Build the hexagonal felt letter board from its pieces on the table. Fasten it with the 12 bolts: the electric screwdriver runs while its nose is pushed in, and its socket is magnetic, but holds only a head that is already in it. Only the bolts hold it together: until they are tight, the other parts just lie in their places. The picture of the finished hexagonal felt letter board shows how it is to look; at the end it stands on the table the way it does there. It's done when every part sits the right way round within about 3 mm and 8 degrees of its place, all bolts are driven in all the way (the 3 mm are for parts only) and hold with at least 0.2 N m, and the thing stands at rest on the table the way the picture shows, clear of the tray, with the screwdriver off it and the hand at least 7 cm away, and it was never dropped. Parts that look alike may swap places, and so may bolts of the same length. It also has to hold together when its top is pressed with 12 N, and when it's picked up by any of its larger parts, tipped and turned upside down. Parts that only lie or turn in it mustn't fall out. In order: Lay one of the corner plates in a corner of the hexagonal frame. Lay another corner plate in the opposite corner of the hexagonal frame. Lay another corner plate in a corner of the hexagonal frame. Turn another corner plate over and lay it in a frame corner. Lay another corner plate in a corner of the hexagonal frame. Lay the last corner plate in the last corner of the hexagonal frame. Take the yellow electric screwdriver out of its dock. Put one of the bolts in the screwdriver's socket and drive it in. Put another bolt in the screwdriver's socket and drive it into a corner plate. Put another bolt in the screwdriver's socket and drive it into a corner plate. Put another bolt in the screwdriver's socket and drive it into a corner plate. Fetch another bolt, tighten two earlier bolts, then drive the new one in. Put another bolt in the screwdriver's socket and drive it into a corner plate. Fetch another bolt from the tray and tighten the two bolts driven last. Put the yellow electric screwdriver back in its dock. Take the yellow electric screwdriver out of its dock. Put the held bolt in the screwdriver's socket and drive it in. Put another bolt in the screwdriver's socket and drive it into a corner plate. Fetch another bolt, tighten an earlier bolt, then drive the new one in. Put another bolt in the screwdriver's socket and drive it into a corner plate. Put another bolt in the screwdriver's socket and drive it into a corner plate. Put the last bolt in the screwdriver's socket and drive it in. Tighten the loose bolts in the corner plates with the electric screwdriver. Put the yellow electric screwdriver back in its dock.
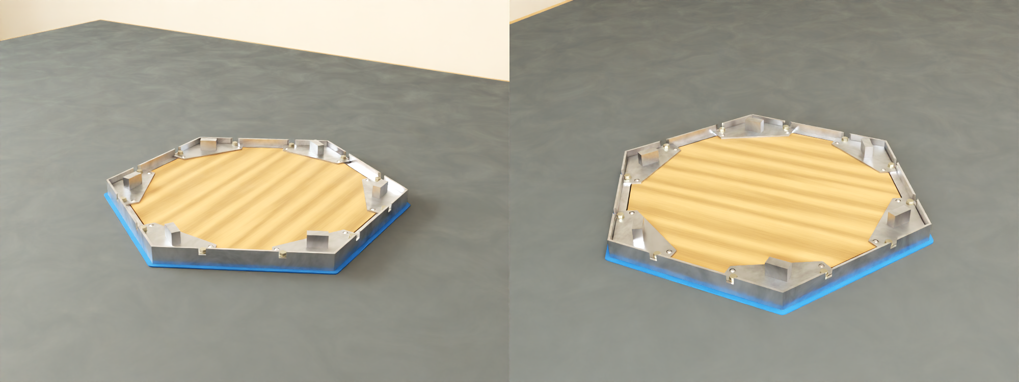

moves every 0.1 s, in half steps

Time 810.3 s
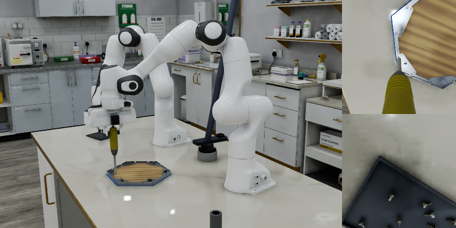C513 R390667846500600500402500518011e445522820 L435620673500600501593500537034e543519680

hold
hold
hold
hold
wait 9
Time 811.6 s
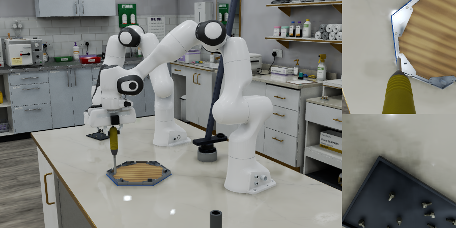C513 R390667846500600500402500518011e445522820 L435620673500600501593500537034e543519680

hold
hold
hold
hold
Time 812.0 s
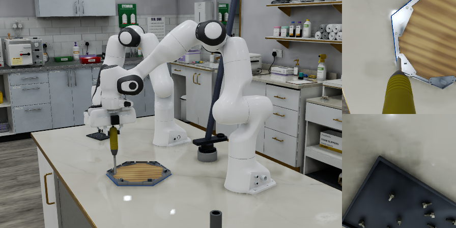C513 R390667846500600500402500518011e445522820 L435620673500600501593500537034e543519680

hold
hold
hold
hold
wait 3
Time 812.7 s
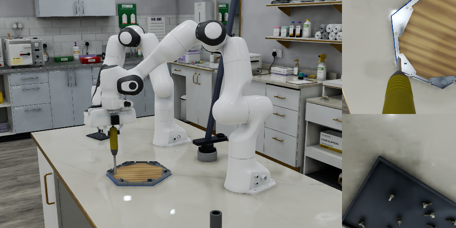C513 R390667846500600500402500518011e445522820 L435620673500600501593500537034e543519680

hold
hold
hold
hold
hold
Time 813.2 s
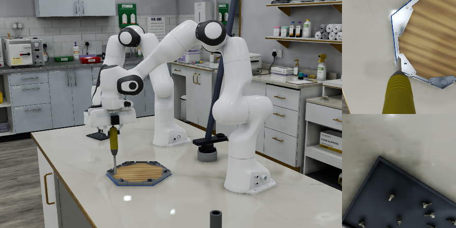C513 R390667846500600500402500518011e445522820 L435620673500600501593500537034e543519680

hold
hold
R500502500 L501502498
R500506500 L500508496
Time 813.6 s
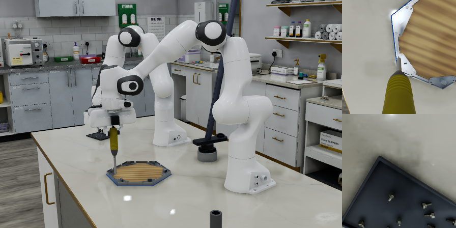C513 R390667846500600500402500518011e445522820 L435621672500600501593500537034e543519680

R500512500 L499512493
R500518500500498500500 L498514495
R498522499 L499514497
R500522500 L501512503
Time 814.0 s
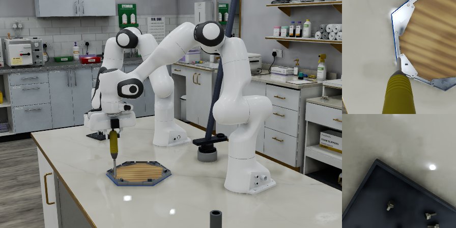C513 R390671846500600500402500517011e442524821 L435624672500600501593500537034e541520682

R500518500500498500500 L500506500
R500512500 L500504500
R500508500 L500502500
hold
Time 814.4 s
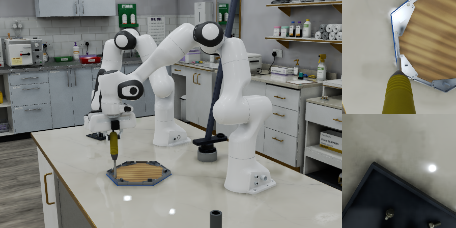C513 R390673846500600500401500517011e439526822 L435625672500600501593500537034e541521683

R500504500 L498500499
hold
L500500500
R500500500
L500502500
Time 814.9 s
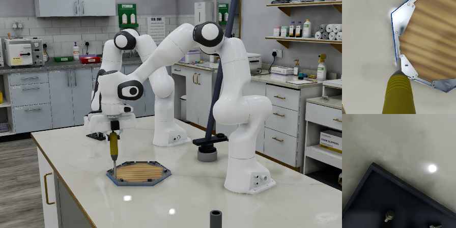C513 R390674846500600500401500517011e439526822 L435626672500600501593500537034e541521683

hold
L500502500
hold
L499500502
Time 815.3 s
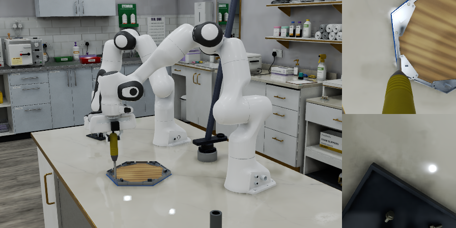C513 R390674846500600500401500517011e439526822 L435627672500600501593500537034e540521683

hold
L500498500
hold
hold
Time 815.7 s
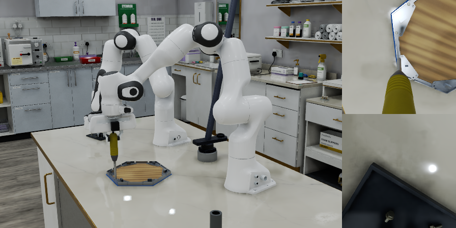C513 R390674846500600500401500517011e439526822 L435627672500600501593500537034e540521683

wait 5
R500500500500500500497
R500500500500500500504
hold
hold
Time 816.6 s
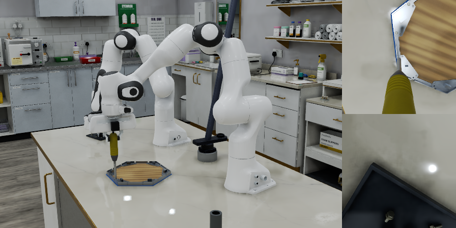C513 R390674846500600500401500517007e439526822 L435627672500600501593500537034e540521683

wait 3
R500496500
R500494500
R500492500
R501492498
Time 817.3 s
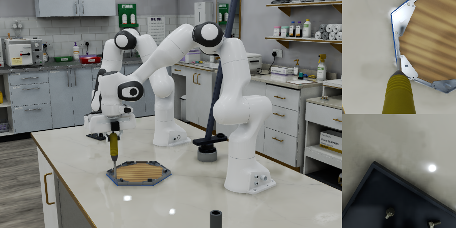C513 R390673846500600500401500517007e440526822 L435627672500600501593500537034e540521683

hold
R500496500
hold
hold
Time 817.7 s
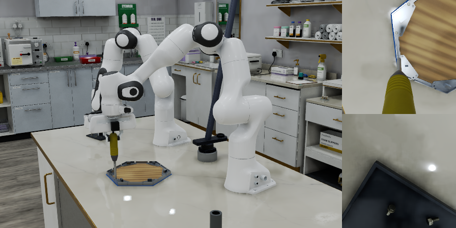C513 R390672846500600500401500516007e440525821 L435627672500600501593500537034e540521683

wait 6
R499498497 L500500500
R501498489500502500500 L500502500
R502500483 L500506500
R502504479500502500500 L500510500
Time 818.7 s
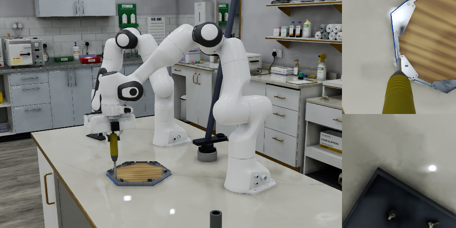C513 R390672844500600500402500518007e441525820 L435627672500600501593500537034e540521683

R504506479500502500500 L500512500
R502508487
R500508496
R500506500
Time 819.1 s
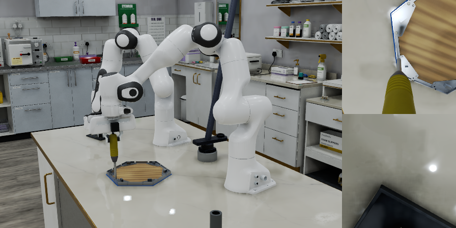C513 R391673842500600500402500518007e440525819 L435628672500600501593500537034e539522684

R500506500500500500514
R500506500500500500504
hold
hold
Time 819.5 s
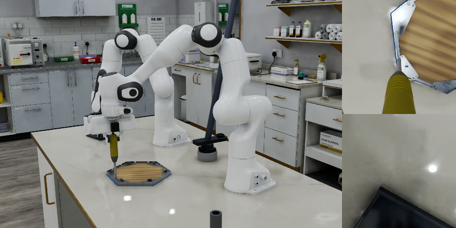C513 R391674841500600500402500518011e439526820 L435628672500600501593500537034e539522684

hold
L500508500
hold
hold
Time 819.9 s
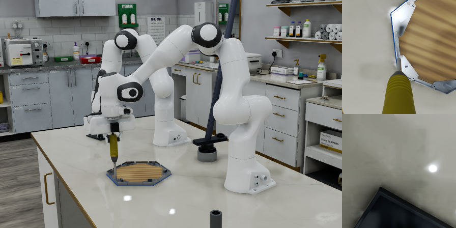C513 R391674842500600500402500518011e439526820 L435628672500600501593499537034e539522684

R500498500
R500496500
R502494501e508494506
R502486505
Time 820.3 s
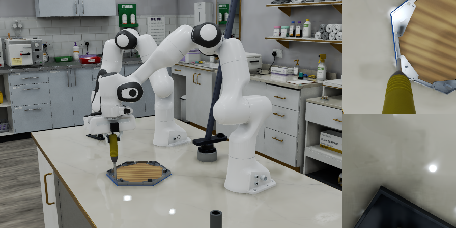C513 R391673842500600500402500518011e440525820 L435628672500600501593499537034e539522684

R502480510500500500503 L502508501
R502476514
R504476518
R503480517500500500496
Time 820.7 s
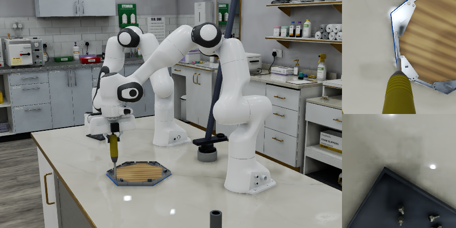C513 R391668845500600500402500518014e444522820 L435628672500600500593500537034e539522684

R502488514
R503494508
hold
R500500500 L502508501
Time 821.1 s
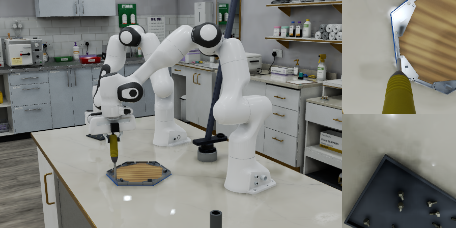C513 R392666846500600500402500518010e446521821 L435628672500600500593500537034e539522684

hold
L500502500
L500498500
L502498501
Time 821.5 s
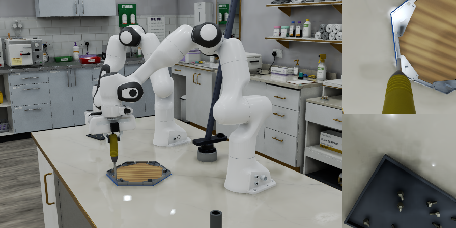C513 R392667847500600500402500518010e446521821 L435628672500600500593500537034e539522684

L502500501
L500500500
hold
L500500500
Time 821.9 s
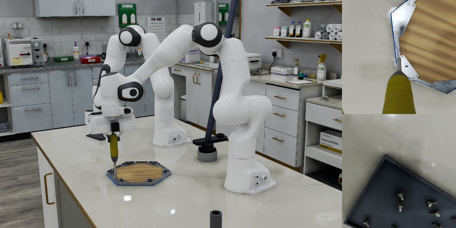C513 R392667846500600500402500518010e446521821 L435628672500600500593500537034e540522684

hold
hold
hold
hold
hold
hold
hold
hold
L500500500
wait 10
L500502500
L500506500
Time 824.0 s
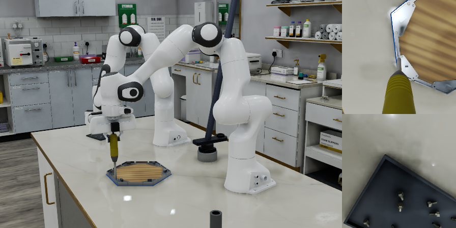C513 R392667847500600500402500518010e446521821 L435628672500600501593500537034e540522684

L500512500
hold
L500504500
L500498500
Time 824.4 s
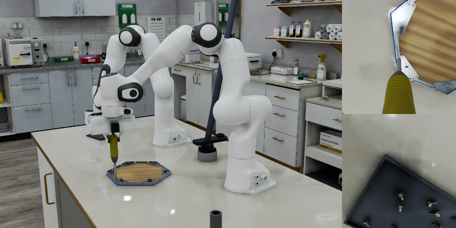C513 R392667846500600500402500518010e446521821 L435628672500600501593500537034e539522684

L500496500
L500498500
L500498500
hold
hold
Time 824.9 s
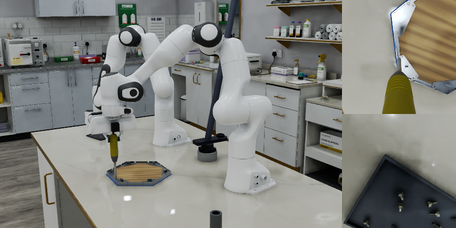C513 R392667847500600500402500518010e446521821 L435628672500600501593500537034e540522684

hold
hold
hold
hold
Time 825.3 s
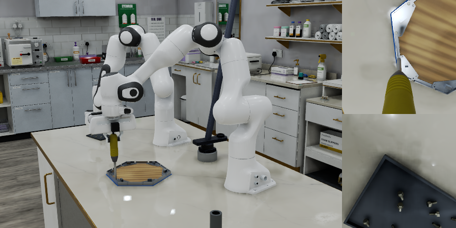C513 R392667847500600500402500518010e446521821 L435628672500600501593500537034e540522684

hold
hold
hold
hold
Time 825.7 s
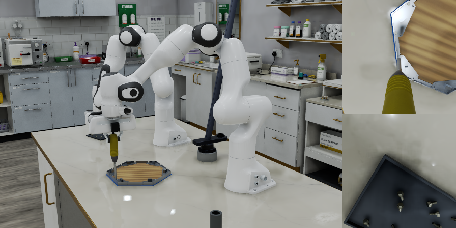C513 R392667847500600500402500518010e446521821 L435628672500600501593500537034e540522684

hold
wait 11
L500502500
L500504500
L500508500
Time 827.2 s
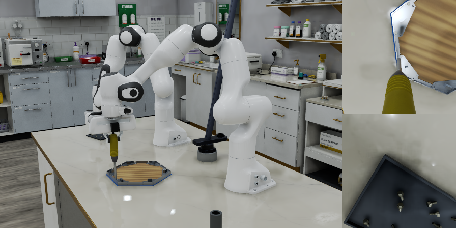C513 R392667847500600500402500518010e446521821 L435628672500600501593500537034e540522684

L500512500
L500506500
L500498500
L500496500
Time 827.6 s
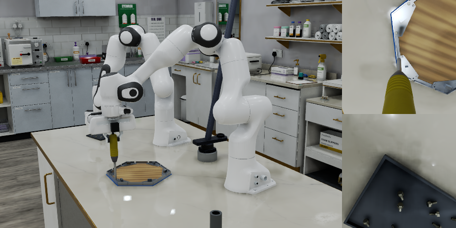C513 R392667847500600500402500518010e446521821 L435628672500600501593500537034e539522684

L500498500
L500498500
hold
hold
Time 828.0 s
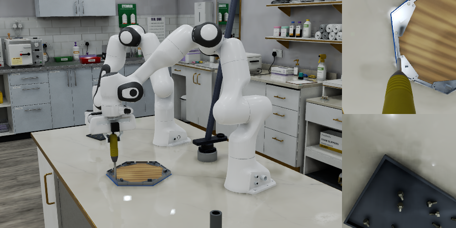C513 R392667847500600500402500518010e446521821 L435628672500600501593500537034e540522684

hold
hold
hold
hold
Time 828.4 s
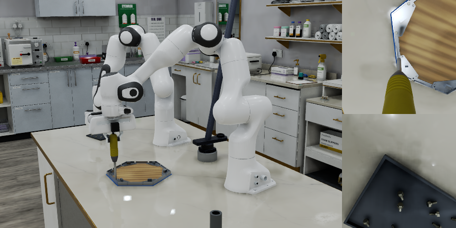C513 R392667846500600500402500518010e446521821 L435628672500600501593500537034e540522684

hold
hold
hold
hold
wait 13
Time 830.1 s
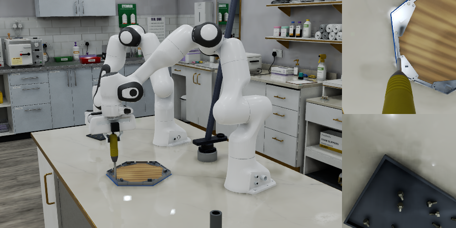C513 R392667846500600500402500518010e446521821 L435628672500600501593500537034e540522684

L500502500
L500504500
L500510500
L500512500
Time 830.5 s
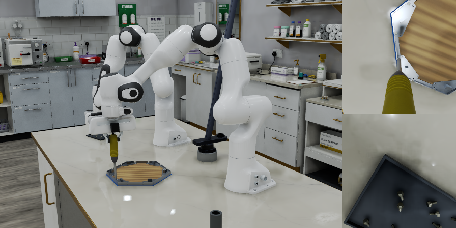C513 R392667847500600500402500518010e446521821 L435628672500600501593500537034e539522684

L500504500
L500496500
L502496501
hold
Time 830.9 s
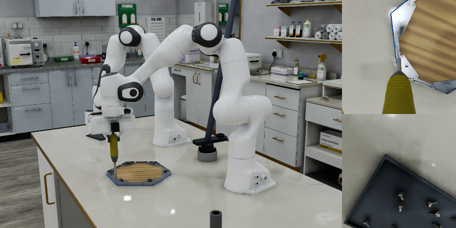C513 R392667847500600500402500518010e446521821 L435628672500600501593500537034e540522684

L500498500
hold
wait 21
L500500500
L500504500
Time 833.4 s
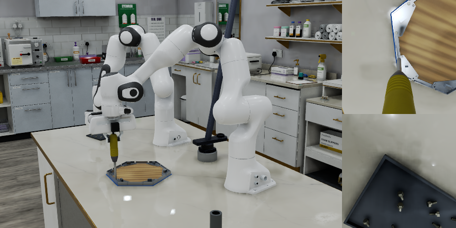C513 R392667847500600500402500518010e446521821 L435628672500600501593500537034e540522684

L500508500
L500512500
hold
L500500500
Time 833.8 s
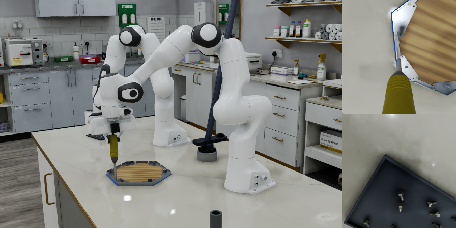C513 R392667846500600500402500518010e446521821 L435628672500600501592500539034e539522685

L502496501
L502498501
hold
hold
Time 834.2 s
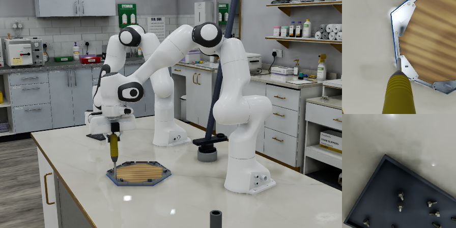C513 R392667847500600500402500518010e446521821 L435628672500600501593500537034e540522684

L499500502
hold
hold
L500500500
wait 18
L500502500
L500504500
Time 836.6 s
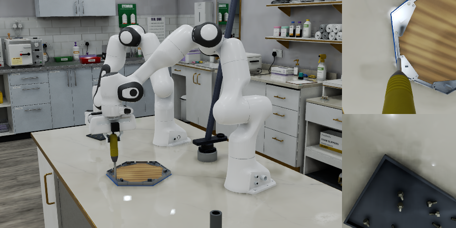C513 R392667847500600500402500518010e446521821 L435628672500600500593500537034e540522684

L500510500
L500512500
L500506500
L500500500
